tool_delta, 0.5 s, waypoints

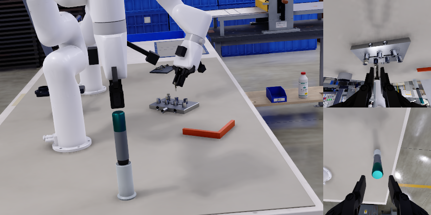R -131 323 1149, -1 100 0, 12 0 -99, 50. L 33 488 1898, -41 84 -36, 66 0 -75, 13. Camera 588, -2 30 95, 100 7 0

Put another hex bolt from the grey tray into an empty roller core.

R500500500500500500500 L501508510500498497487
